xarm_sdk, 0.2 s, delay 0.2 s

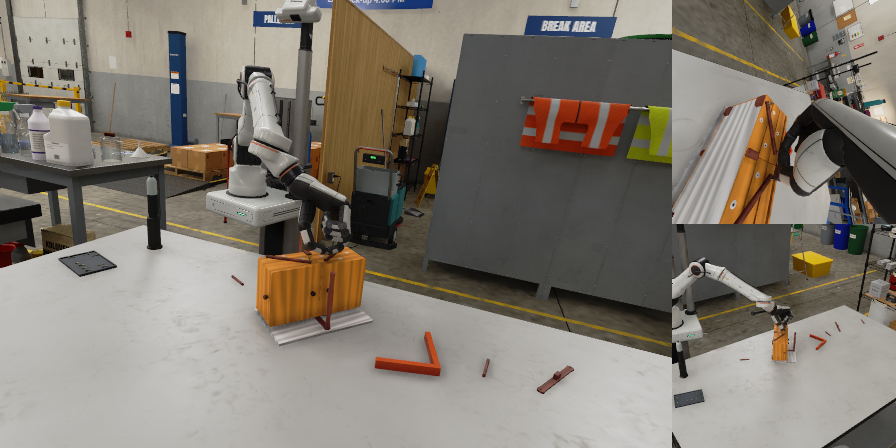R 431 668 162, 30 37 -88, -77 64 0, 0, tips 24 56 154, 26 77 157, 9 62 101, -14 57 90, -30 57 81. Base. Camera 1132 1136 503, -80 -52 -30, -56 82 10
arm.set_servo_cartesian([431.0, 668.3, 162.3, 179.9, 28.4, -129.5])
arm.set_gripper_position(0)
arm.move_thumb(24.2, 56.0, 154.3)
arm.move_index(26.4, 77.0, 156.6)
arm.move_middle(9.2, 61.8, 100.9)
arm.move_ring(-13.9, 57.2, 89.8)
arm.move_little(-30.1, 56.6, 80.7)
base.move(0.0, 0.0, 0.0)

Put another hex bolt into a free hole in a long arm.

arm.set_servo_cartesian([431.0, 670.0, 160.1, 179.8, 28.6, -129.5])
arm.move_thumb(24.4, 56.6, 154.0)
arm.move_index(26.4, 76.8, 155.6)
arm.move_middle(9.0, 61.7, 101.4)
arm.move_ring(-14.0, 57.3, 90.5)
arm.move_little(-29.6, 56.7, 80.6)
